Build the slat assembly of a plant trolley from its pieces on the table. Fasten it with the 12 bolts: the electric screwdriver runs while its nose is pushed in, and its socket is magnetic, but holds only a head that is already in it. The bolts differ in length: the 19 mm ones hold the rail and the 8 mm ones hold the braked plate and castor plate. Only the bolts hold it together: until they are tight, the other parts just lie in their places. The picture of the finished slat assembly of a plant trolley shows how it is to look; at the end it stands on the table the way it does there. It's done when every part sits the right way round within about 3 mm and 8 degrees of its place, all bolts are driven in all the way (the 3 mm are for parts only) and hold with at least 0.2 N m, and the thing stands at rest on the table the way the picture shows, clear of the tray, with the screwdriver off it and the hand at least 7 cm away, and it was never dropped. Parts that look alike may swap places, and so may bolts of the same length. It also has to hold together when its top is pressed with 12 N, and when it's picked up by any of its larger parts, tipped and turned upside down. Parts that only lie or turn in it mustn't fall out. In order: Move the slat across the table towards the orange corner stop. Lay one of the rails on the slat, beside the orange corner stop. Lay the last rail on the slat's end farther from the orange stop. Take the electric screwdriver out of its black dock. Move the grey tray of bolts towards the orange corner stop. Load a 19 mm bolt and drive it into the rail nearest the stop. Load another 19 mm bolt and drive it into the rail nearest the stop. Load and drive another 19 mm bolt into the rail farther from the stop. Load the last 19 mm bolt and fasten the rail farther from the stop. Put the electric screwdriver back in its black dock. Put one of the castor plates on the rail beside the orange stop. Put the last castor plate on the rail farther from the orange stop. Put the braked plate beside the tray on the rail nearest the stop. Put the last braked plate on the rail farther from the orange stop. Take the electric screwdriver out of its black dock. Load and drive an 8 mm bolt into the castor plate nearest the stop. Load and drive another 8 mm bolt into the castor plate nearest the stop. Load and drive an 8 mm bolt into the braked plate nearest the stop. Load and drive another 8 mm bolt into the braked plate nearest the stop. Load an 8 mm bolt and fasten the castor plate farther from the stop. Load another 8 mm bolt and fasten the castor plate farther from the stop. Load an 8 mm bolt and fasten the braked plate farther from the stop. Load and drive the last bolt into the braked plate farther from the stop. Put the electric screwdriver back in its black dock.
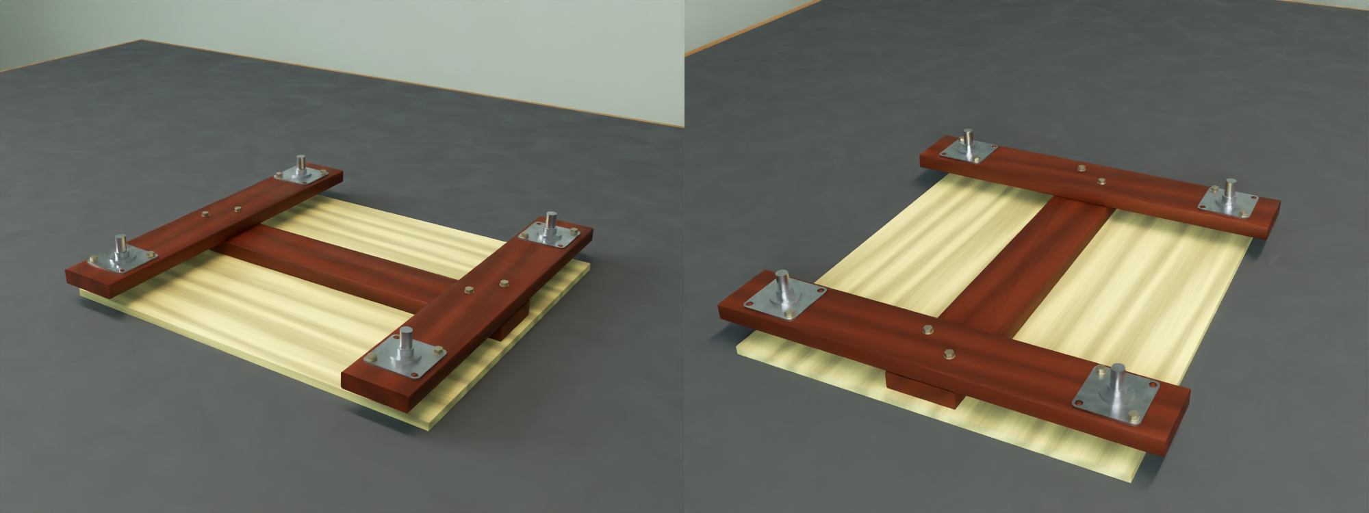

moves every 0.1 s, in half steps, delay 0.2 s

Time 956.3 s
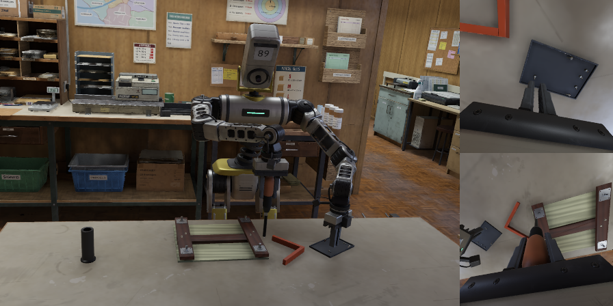C516 R540633590501600500401501487034e482587632 L604679598499600500569500572010e622619668

hold
hold
hold
hold
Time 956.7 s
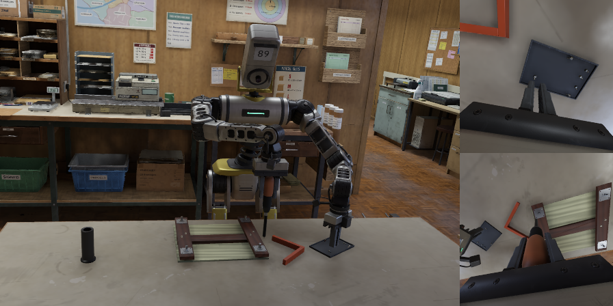C516 R540633590501600500401501487034e482587632 L604679598500600500569500572010e620623669

hold
hold
hold
hold
hold
hold
hold
hold
hold
L500500500
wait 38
L499502502500498500500
L497506501
L494510501500496500500
L492514502500496500500
L491518503498496499500
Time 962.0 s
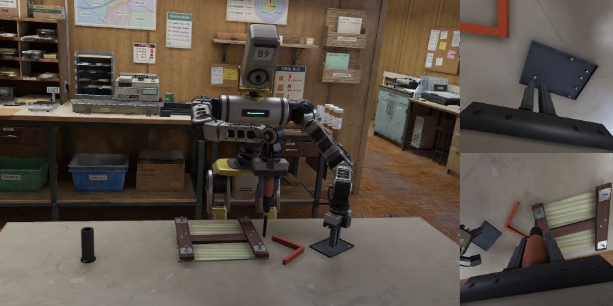C516 R540633590501600500401501487034e482587632 L604680598500600500569500573010e620623669

L491518503498496499500
L493516503500496500500
L496516502
L499514502
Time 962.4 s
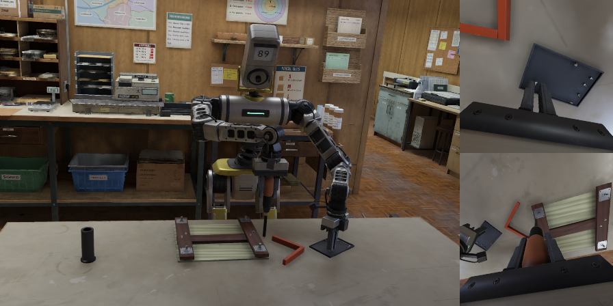C516 R540633590501600500401501487034e482587632 L602683599500600499567500575010e618625669

L500510500
L503508499
L503506499
hold
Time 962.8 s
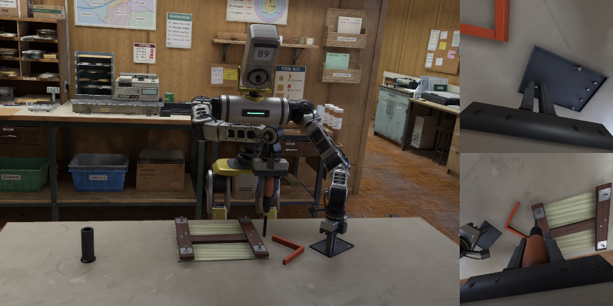C516 R540633590501600500401501487034e482587632 L601686599500600500566500575010e618625669

L503506499
hold
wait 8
L503506499500500500490
hold
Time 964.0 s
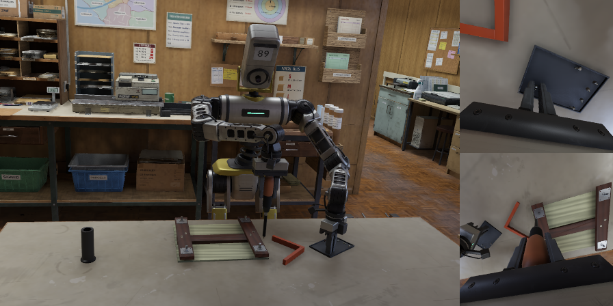C516 R540633590501600500401501487034e482587632 L601686599500600500566500575010e617625669

hold
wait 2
L502500501
L500496500
L496494502
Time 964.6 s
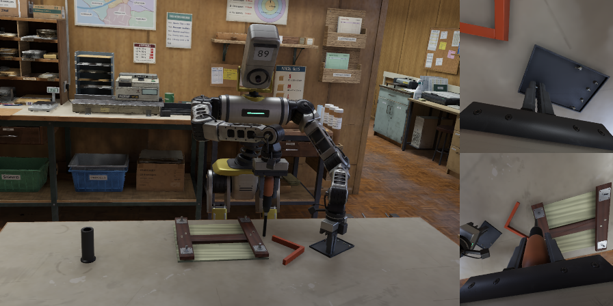C516 R540633590501600500401501487034e482587632 L602686599500600500566500575006e617625669

L492496504
L495502504
L498506503500500500515
L499506502500500500505
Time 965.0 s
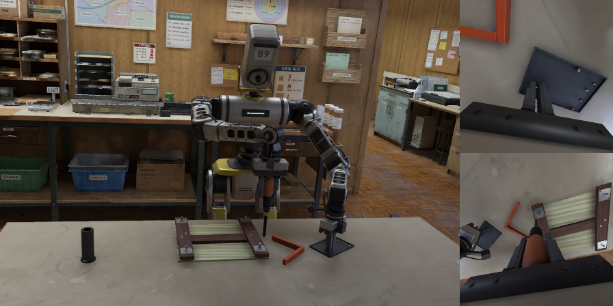C516 R540633590501600500401501487034e482587632 L601686599500600500566500575006e618625669

hold
hold
L500500500
L499496497
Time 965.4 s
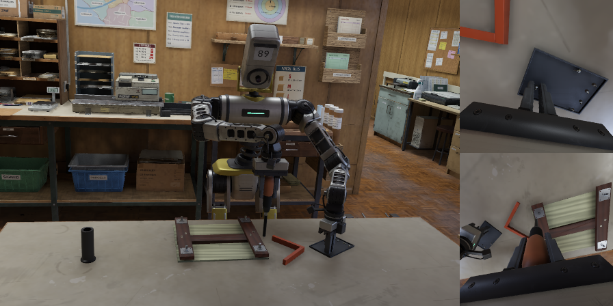C516 R540633590501600500401501487034e482587632 L601686599500600500566500575011e618626669

L502488497
L506478495
L511474491
L513476487
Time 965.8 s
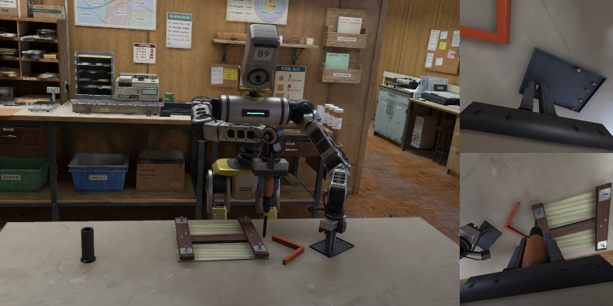C516 R540633590501600500401501487034e482587632 L601685599500600500566500575011e618625669

L512482489
L507488493
hold
hold
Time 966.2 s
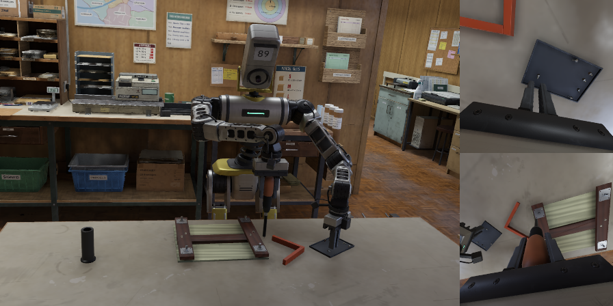C516 R540633590501600500401501487034e482587632 L603680597500600500566500575011e619623667

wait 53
R500502500 L499506502
R500508500 L497514505500502500500
R498516499 L495520507500504500500
R497522501 L497522505
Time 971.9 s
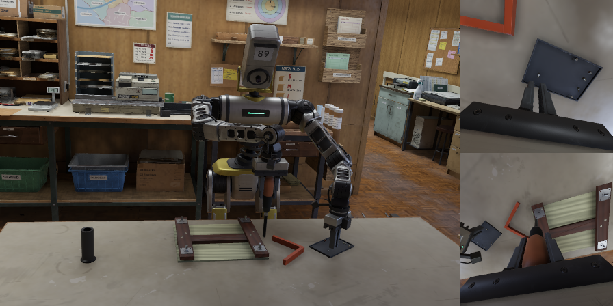C516 R540634590501600500401501487034e482587632 L603680597500600500566500575011e618622667

R497524501 L499520502
R499522502 L500518500
R500514500 L502512501
R500510500 L502508501
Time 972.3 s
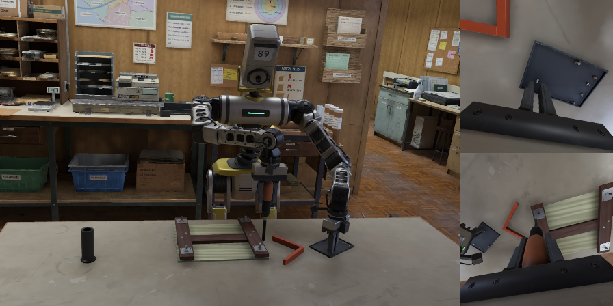C516 R539638590501600500401501487034e481589633 L603685598500600500567500574011e618624668

R500506500
R500506500
hold
hold
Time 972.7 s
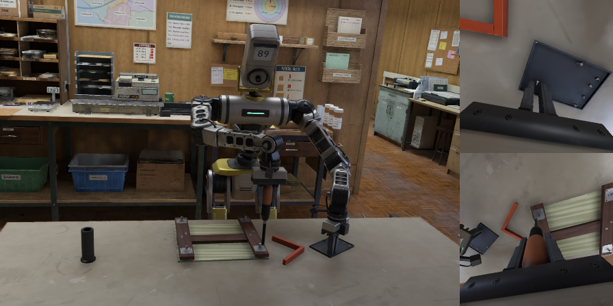C516 R539641590501600500401501487034e481591633 L603686598500600500567500574011e617624668

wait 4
R501498498
hold
hold
R500498500
